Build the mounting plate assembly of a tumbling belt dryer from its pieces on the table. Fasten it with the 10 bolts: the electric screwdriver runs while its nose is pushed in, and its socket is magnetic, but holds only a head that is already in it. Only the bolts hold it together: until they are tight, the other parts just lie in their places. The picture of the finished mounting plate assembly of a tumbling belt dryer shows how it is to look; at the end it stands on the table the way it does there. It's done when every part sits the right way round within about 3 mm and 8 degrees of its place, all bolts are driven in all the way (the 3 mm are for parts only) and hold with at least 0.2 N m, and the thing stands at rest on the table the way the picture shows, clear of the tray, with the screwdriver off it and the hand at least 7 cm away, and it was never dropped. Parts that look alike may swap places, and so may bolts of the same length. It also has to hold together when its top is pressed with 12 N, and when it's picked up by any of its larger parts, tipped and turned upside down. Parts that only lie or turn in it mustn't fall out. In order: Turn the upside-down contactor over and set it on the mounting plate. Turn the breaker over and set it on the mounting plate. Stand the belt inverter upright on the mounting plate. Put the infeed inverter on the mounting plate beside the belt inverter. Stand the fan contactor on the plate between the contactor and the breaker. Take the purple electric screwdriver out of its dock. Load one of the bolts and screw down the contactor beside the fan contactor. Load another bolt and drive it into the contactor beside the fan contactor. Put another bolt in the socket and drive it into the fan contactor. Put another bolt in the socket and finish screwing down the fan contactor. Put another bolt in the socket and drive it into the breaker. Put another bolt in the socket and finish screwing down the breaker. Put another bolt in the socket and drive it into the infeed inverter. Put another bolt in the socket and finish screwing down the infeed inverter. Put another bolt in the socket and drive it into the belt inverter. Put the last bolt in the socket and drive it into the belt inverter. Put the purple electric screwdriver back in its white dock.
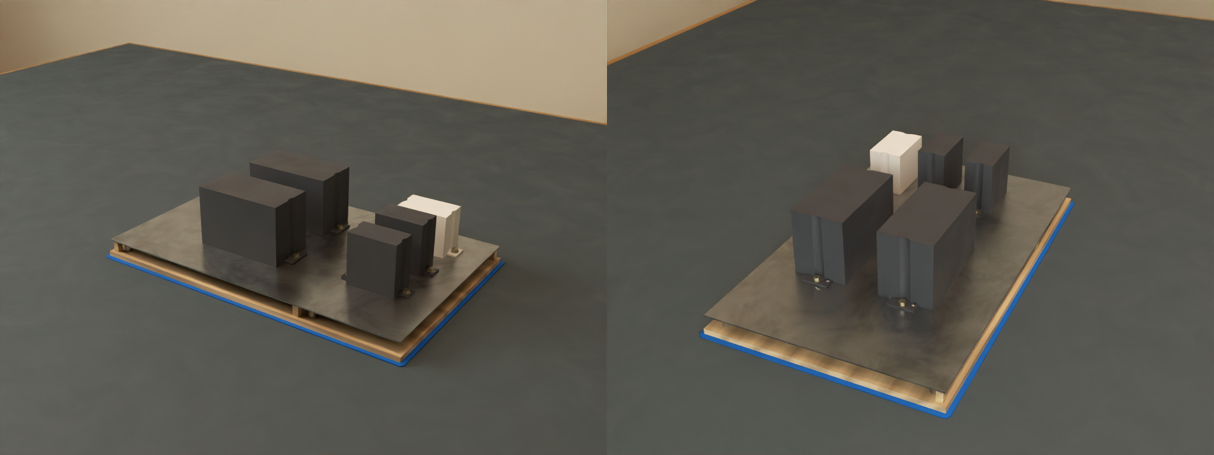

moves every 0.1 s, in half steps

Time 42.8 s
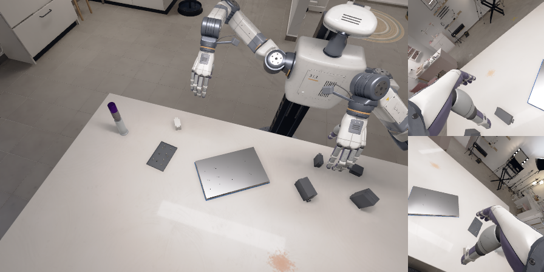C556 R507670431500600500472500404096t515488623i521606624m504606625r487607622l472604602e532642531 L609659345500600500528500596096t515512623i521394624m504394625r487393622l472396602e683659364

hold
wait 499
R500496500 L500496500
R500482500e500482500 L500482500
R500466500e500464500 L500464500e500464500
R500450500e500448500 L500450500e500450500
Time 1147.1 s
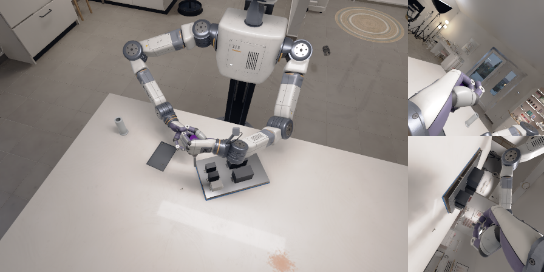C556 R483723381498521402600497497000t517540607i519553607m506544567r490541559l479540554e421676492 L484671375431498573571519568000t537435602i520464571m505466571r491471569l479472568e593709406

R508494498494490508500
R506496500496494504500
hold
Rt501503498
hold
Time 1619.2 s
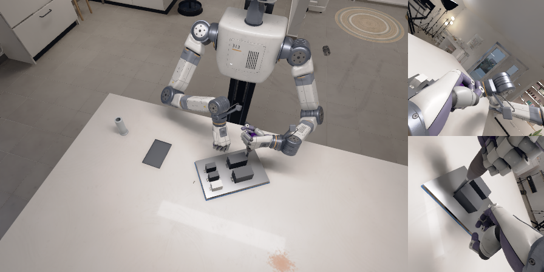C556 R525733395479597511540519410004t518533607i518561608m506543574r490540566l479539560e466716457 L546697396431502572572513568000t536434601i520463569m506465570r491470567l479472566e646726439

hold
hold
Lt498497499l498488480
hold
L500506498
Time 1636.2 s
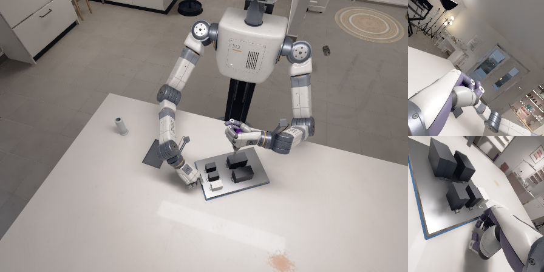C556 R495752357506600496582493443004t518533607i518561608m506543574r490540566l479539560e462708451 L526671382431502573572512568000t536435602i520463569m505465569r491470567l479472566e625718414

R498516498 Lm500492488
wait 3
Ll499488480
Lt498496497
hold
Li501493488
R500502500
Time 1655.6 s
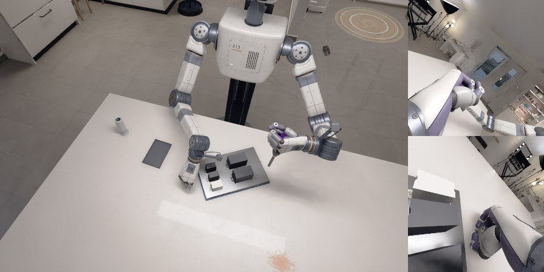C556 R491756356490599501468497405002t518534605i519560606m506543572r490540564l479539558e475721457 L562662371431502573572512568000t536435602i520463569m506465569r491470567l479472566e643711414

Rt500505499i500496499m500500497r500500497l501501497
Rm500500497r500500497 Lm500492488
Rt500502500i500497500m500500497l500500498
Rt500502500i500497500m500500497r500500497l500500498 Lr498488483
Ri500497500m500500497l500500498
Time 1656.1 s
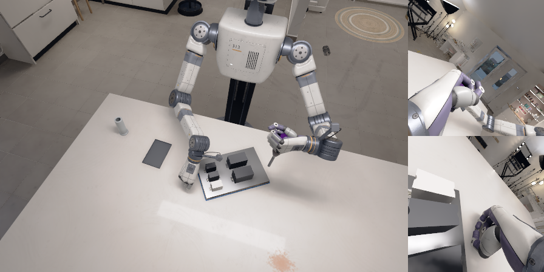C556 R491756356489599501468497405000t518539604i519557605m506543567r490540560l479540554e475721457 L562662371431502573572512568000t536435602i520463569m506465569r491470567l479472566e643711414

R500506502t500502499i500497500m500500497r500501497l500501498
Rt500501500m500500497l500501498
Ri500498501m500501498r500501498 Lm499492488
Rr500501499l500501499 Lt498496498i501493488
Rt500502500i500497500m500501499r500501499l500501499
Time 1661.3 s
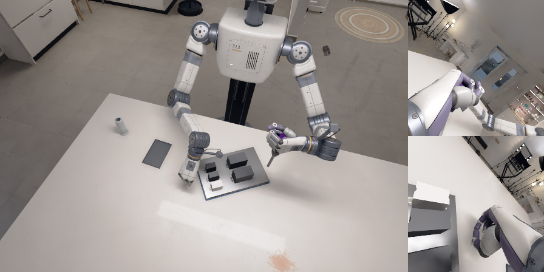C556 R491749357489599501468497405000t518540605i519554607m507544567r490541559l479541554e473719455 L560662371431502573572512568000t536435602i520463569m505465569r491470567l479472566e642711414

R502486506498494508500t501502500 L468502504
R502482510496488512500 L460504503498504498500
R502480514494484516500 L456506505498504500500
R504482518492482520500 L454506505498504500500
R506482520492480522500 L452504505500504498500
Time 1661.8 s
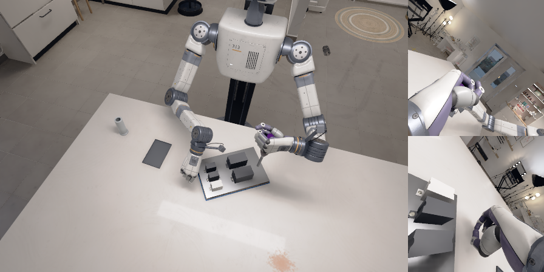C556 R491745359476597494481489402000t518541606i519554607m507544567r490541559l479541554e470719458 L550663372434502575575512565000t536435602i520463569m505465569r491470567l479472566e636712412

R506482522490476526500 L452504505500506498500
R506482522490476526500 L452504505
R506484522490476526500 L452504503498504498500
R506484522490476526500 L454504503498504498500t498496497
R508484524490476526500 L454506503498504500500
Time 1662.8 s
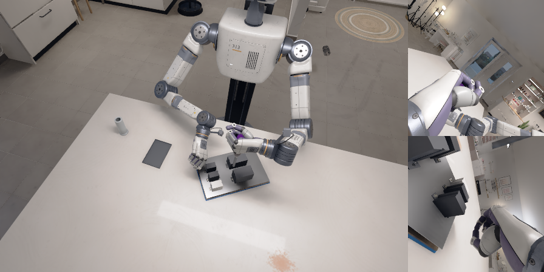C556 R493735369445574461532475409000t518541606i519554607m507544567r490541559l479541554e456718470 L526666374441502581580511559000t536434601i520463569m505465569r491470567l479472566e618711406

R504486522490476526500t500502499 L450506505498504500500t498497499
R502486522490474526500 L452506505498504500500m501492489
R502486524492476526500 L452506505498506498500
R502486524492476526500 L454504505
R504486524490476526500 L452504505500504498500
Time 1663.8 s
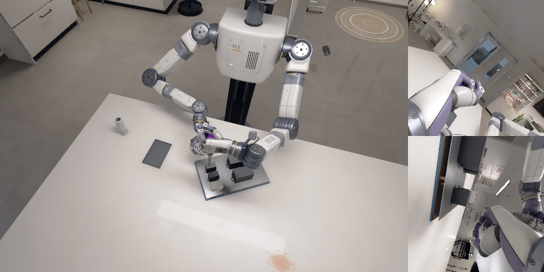C556 R494726379444536426576487436000t518541606i519554607m507544567r490541559l479541554e440709482 L501670377448502585585511552000t536435602i520463569m506465569r491470567l479472566e599707403

R502486522490478526500 L454504503498504498500
R502486520492478524500 L454504505500504498500
R500486516492480520500 L454504505500504500500
R498490514494484516500 L458504505498504500500
R498494510496488514500 L466504504
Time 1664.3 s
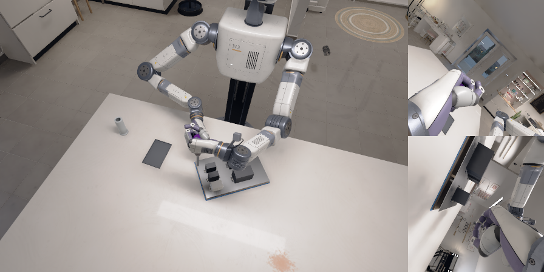C556 R494723383452521415587498450000t518541606i519554607m507544567r490541559l479541554e434703488 L490671378452502587587511548000t536435602i520463569m505465569r491470567l479472566e589703403

R500496506496492510500 L478500502498502498500
R500496504 L488502502
R500498502500498502500
Lt498496497
hold
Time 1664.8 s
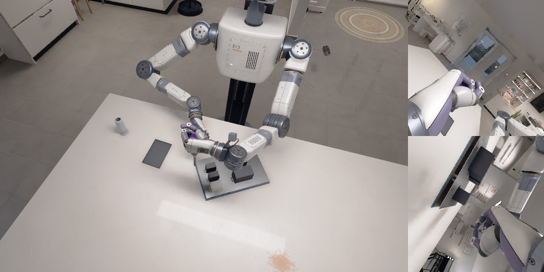C556 R494722384454519413588501453000t518541606i519554607m507544567r490541559l479541554e432701489 L487672379452502588587511547000t536434601i520463569m505465569r491470567l479472566e586702403

Li501494487
hold
hold
hold
L500498500
Lr498488483
Lt498497499
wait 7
Li501493488
hold
hold
Rt499502499
hold
hold
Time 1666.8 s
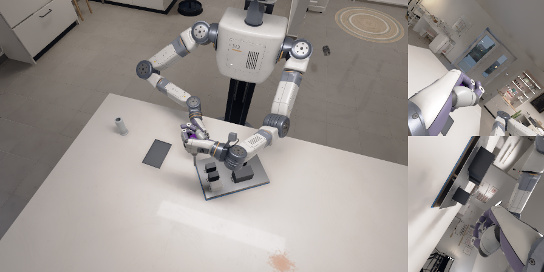C556 R494722384454519413588501453000t518541606i519554607m507544567r490541559l479541554e432701489 L487672378452502588587511547000t536435602i520463569m505465569r491470567l479472566e586702403

Rt500502499 Lm500493488
hold
hold
Lr499487483
hold
hold
Lt498496497
Ll499487481
hold
Lt498497498
hold
hold
hold
hold
Lt498497499
Ll498488482
Li502493488
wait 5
Rt501502499
hold
Li501493488l498488481
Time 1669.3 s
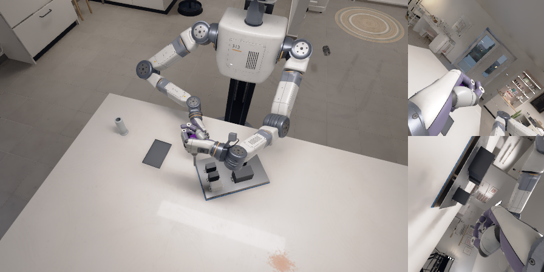C556 R494722384454519413588501453000t518541606i519554607m507544567r490541559l479541554e432701489 L487672378452502588587511547000t536435602i520463569m506465569r491470567l479472566e586702403

hold
hold
hold
R502500500500498500500
R502500496500494500500
R502500492500488502500
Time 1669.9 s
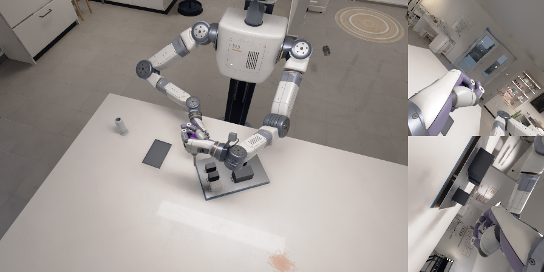C556 R495722383456519412590501455000t518541606i519554607m507544567r490541559l479541554e432701489 L487672378452502588587511547000t536435602i520463569m505465569r491470567l479472566e586702403

R504500486500482502500 Lr498488483
R504502480502476504500
R506502474502470504500 Lt499496498
R506500474502468504500
R506500476502470504500
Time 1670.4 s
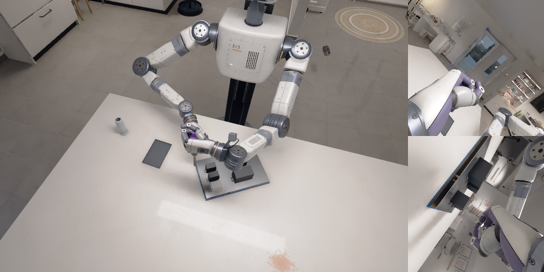C556 R497722377477519405597504477000t518541606i519554607m507544567r490541559l479541554e429696487 L487672378452502588587511547000t536435602i520463569m505465569r491470567l479472566e586702403

R504498482502478504500 Li501493488l499488481
R502500488502484502500
R502498492
R500500496500496500500
R500500500500498500500 Lt498496497
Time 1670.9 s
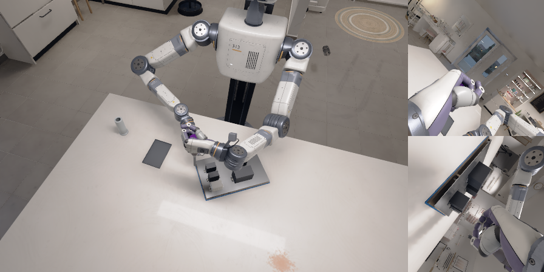C556 R498723375486519403599506487000t518541606i519554607m507544567r490541559l479541554e428692485 L487672378452502588587511547000t536435602i520463569m505465569r491470567l479472566e586702403

R500500502
Ll498488481
Rt500502499
hold
hold
hold
hold
Lt498497499
hold
hold
hold
hold
hold
Lr499487484
hold
hold
hold
hold
Lt498497498l499488480
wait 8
R500500498 Li500493488
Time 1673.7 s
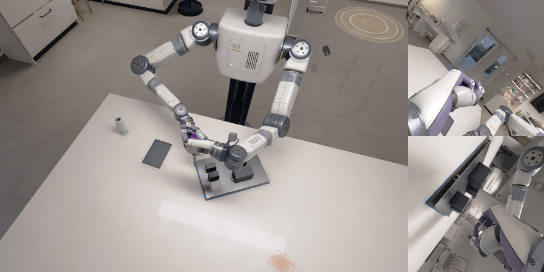C556 R498723375486519403599506487000t518541606i519554607m507544567r490541559l479541554e428692485 L487672378452502588587511547000t536435602i520463569m505465569r491470567l479472566e586702403

R500502494
R500504490 Ll498488481
R498510482
R496514476 Li501493488r498488483
R498516474502500500500
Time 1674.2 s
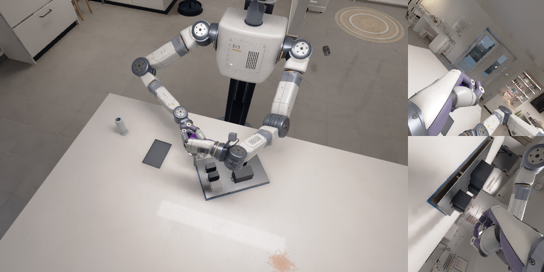C556 R498724371487519403599505487000t518541606i519554607m507544567r490541559l479541554e430694483 L487672379452502588587511547000t536435602i519463569m505465569r491470567l479472566e586702403

R496514474
R498510472
R496506472
R496500472
R496496476
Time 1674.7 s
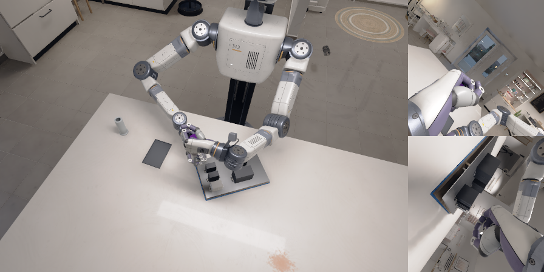C556 R497727364487520403599506487000t518541606i519554607m507544567r490541559l479541554e432695478 L487672378452502588587511547000t536435602i520463569m505465569r491470567l479472566e586702403

R496494484
R498496492
R500496498 Li502493488
Lm500493487
R500494502 Ll499488481
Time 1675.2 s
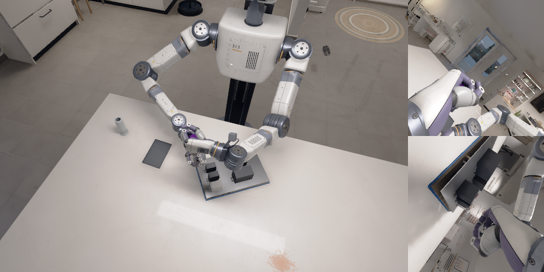C556 R496726362487520403599506487000t518541606i519554607m507544567r490541559l479541554e432694476 L487672378452502588587511547000t536435602i520463569m505465569r491470567l479472566e586702403

hold
R500494500
Lt498496498
hold
Lm500492488l498488481
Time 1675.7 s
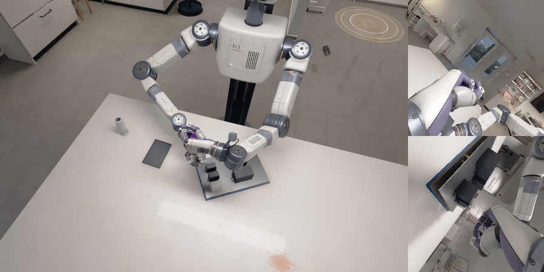C556 R496725362486520403599506487000t518541606i519554607m507544567r490541559l479541554e432693475 L487672378452502588587511547000t536435602i520463569m506465569r491470567l479472566e586702403

Li501493488
hold
hold
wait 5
Lr499487484
R502500502502498500500t500504498i501496498
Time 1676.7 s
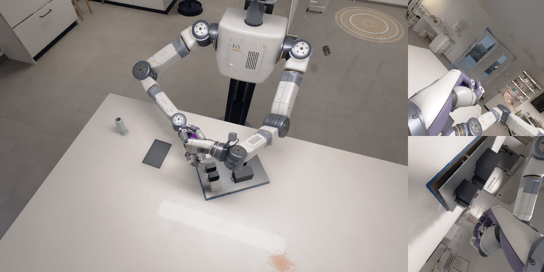C556 R496725362487520403599506487000t518541606i519554607m507544567r490541559l479541554e432693475 L487672378452502588587511547000t536435602i520463569m506465569r491470567l479472566e586702403

R500500504502496500500t500505497i501495497m500501498r499501499l500500499 Lm499492488
R498498504500496500500t500506497i501494497r499501498l500501498
R496498500500496500500m500500497
R498500496m500500498r500501498l500501498 Ll499488481
R502500494
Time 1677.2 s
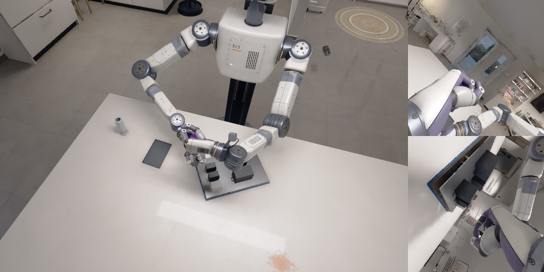C556 R496725361489521403599506490000t518541606i519554608m507544564r490543557l478542551e431692475 L487672378452502588587511548000t536435602i520463569m505465569r491470567l479472566e586702403

R506500496m500501499
R506500500500504500500 Lm500492488
R504500504500506500500r500500499
R500500506500506500500
R498500504500506500500
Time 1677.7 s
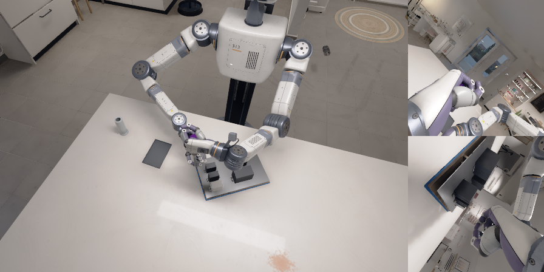C556 R496725362486521403599506487000t517541606i519554608m507545563r490543556l478542551e432692475 L487672378452502588587510548000t536435602i520463569m505465569r491470567l479472566e586702403

R496500500500506500500
Lr498488483
R500500496t501506497 Ll498488481
R502500496 Lt499496497
R504500498
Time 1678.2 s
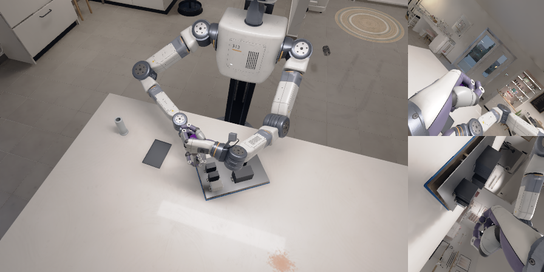C556 R496725361484521404599506485000t517541606i519554608m507545563r490543556l478542551e432692475 L487672378452502588587511547000t536435602i520463569m505465569r491470567l479472566e586702403

R504500502500498500500 Li501493488
R502500504500494500500
hold
R498500500
hold
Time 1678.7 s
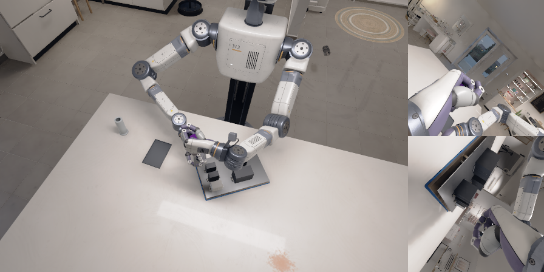C556 R496725362486521403599506487000t517541606i519553608m507545563r490543556l478542551e432692475 L487672378452502588587511548000t536434601i520463569m505465569r491470567l479472566e586702403

Lt498497498
hold
R500502500
Lt498497499
Lr499488483
Rt502506496
hold
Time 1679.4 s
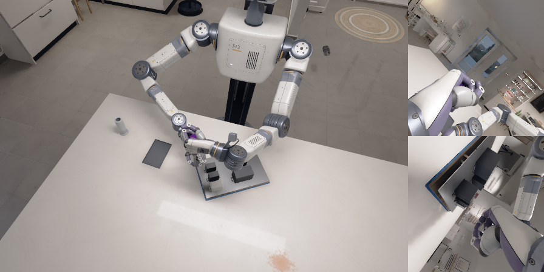C556 R496725362486521403599506487000t517541606i519553608m507545563r490543556l478542551e432692475 L487672378452502588587511547000t536435602i520463569m505465569r491470567l479472566e586702403

hold
hold
Lm500492489
hold
Ll499488481
hold
hold
hold
hold
hold
Lm500492488
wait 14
Ll498488481
hold
hold
hold
hold
hold
Ri501495497
R500502500t500503499i500498499
Rt500499500i500501500
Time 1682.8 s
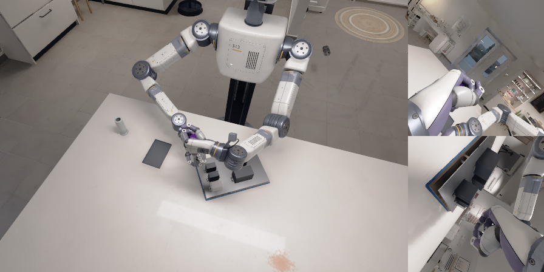C556 R496725362486521403599506487000t518541606i519554608m507545563r490543556l478542551e432692475 L487672378452502588587511547000t536435602i520463569m506465569r491470567l479472566e586702403

Rt500497500i500502500 Lr499488484
Rt500495500i499504500
Rt500492501i499507500m500499503r500499502l500499502
Rt500494500m500499506r500499504l500499503
Rr500497505l501498506 Ll499488481
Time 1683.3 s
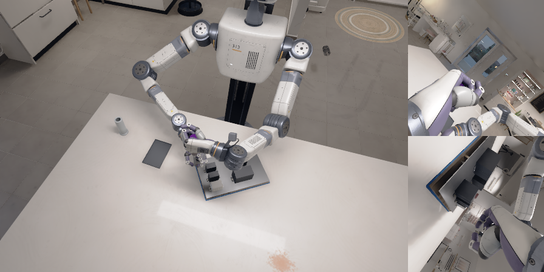C556 R496725361486521403599506487005t518533606i518561608m507544567r490542559l478541553e432693475 L487672379452502588587511547000t536435602i520463569m506465569r491470567l479472566e586702403

Rm500500506r500499506l500499504
Rm500500502r500500504l500500503 Lr498488484
Rm500500502r500501503l500500502
R502500502m500500502r500500502 L502496500
R502504502r500500502 L502490500
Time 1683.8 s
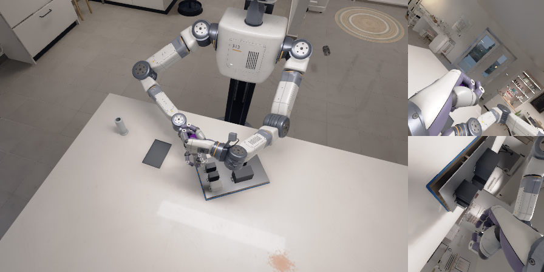C556 R496725362486521403599506487005t518532606i518561608m507544572r490541565l478540558e432693475 L487671378452502588587511547000t536435602i520463569m506465569r491470567l479472566e586702403

R500508504m499500502l500500501 L502478502m500493488
R500510508r500499501 L500466502
R502508514502500500500m500500502 L500452504
R502504520506502498500t499501500i500499500l501499501 L500440504
R504496520514506496500t499502499i500498499m500499500l501499500 L506436504498500500500l498488481
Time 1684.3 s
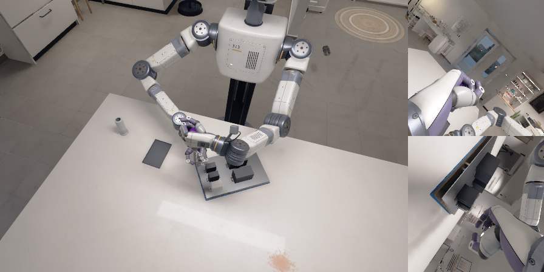C556 R497727365486524404599505487005t518533606i518561608m506544574r490540566l479539559e431693476 L487661379452502588587511547000t536435602i520463569m506465569r491470567l479472566e586698401

R502492518524510496500t500504498i501496498m500500497r500500498l501500498 L514438504498498500500e514478484
R502488510534512494500t500500501i500500501m499500500r500501500l500500501e483394450 L534452508498496500500
R500488506544516491500t500499501i500501501m500500501l500500501 L556466515500492500500
R500486502548518491500m500500502r500500501 L574488519500488500500t499496498e584536501
R498486500550518491500 L584504525500486498500
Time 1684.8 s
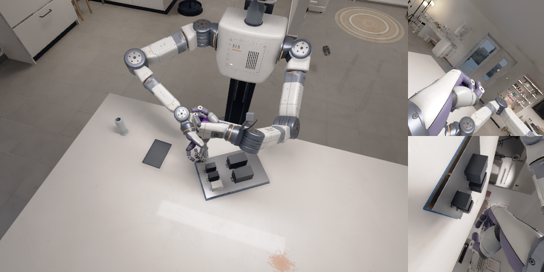C556 R497726367477555420597505476004t517533606i518560608m506543574r490540566l479539560e429669465 L499652382446502584584511553000t536435602i520463569m506465569r491470567l479472566e596699399

R496486498552518491500 L580528525498484498500
R498486496552518491500 L568548523498484500500t498496498
R498488498544516493500 L548552517500488500500
R496490498530512494500 L530542512500494498500
R498496500522508496500 L518532506498496498500
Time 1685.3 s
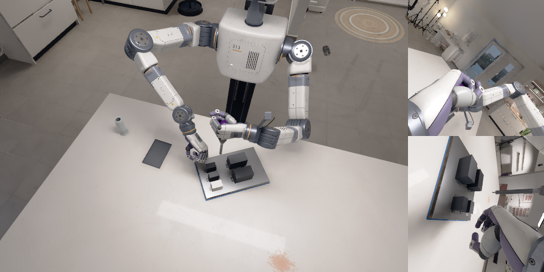C556 R496724368473580447594509466004t517533606i518561608m506543574r490540566l479539560e439638452 L513663386437502578578510562000t536435602i520463569m506465569r491470567l479472566e615711406

R500498500518506496500 L512528506498496500500
R500496500516506496500e552436475 L512528506498496500500e524514518
R502496502516506496500e554442477 L516528506498496498500
R500494496516510498500e528476486 L516530506500496498500r499488484
R496494492522512496500e478536502 L518540506500494498500
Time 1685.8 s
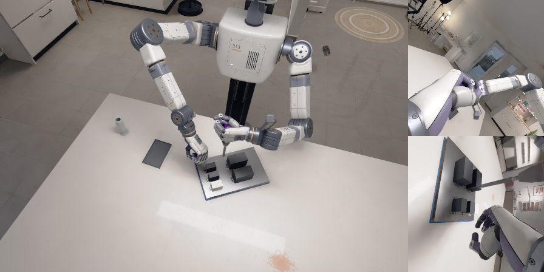C556 R496723368472588461592512462004t517533606i518561608m506543574r490540566l479539560e451624446 L516670387434502575575510565000t536435602i520463569m506465569r491470567l479472566e620716411

R496494496530512492500e456570509 L518550506498494498500m499492488
R494494500534512492500 L516556506498494498500l499488481
R496494498536512492500 L514560508
R500492496532512492500 L516560504500498500500
R500496498524508494500 L514558502
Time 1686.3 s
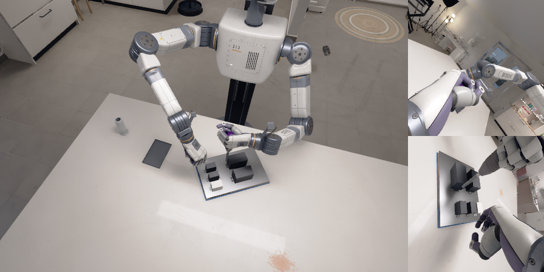C556 R495722368476597490588517457004t517533606i518561608m506543574r490540566l479539560e445637445 L520685388431502573572510568000t536435602i520463569m505465569r491470567l479472566e626723419

R498498498516504498500 L508548502
L504536502
R500500502502502500500 L502528502t498496497
L502520502
L502510502m500493488
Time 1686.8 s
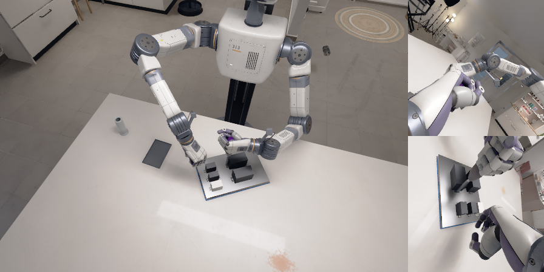C556 R495722368477597495588519456004t517533606i518561608m506543574r490540566l479539560e446638444 L521694389431502573572510568000t536434601i520463569m505465569r491470567l479472566e626726424

L500504500
L500500500
Ll498488481
hold
hold
Lt498497499
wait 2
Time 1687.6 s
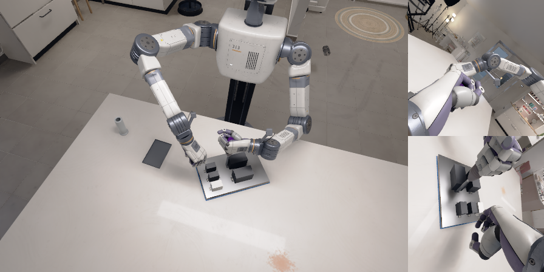C556 R495722368477597495588519456004t517533606i518561608m506543574r490540566l479539560e446638444 L521694389431502573572510568000t536435602i520463569m505465569r491470567l479472566e626726424

hold
hold
hold
hold
hold
hold
hold
Lm500492488
hold
Lt498497498
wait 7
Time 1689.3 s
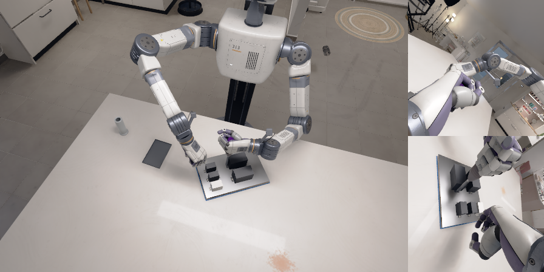C556 R495722368477597495588519456004t517533606i518561608m506543574r490540566l479539560e446638444 L521694389431502573572510568000t536435602i520463569m505465569r491470567l479472566e626726424

hold
Lr498488483
hold
hold
hold
hold
Ll499487481
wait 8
Ll498488482
hold
hold
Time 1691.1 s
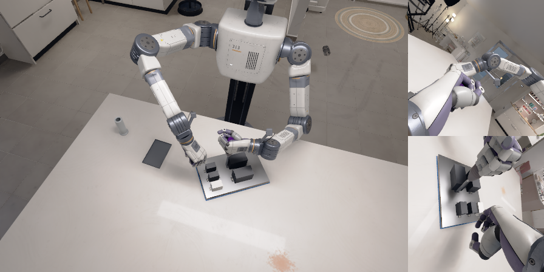C556 R495722368477597495588519456004t517533606i518561608m506543574r490540566l479539560e446638444 L521694389431502573572510568000t536435602i520463569m505465569r491470567l479471566e626726424

hold
Lr499488484
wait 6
Ll498488481
hold
hold
hold
hold
L502500500
L504502502
L506502502
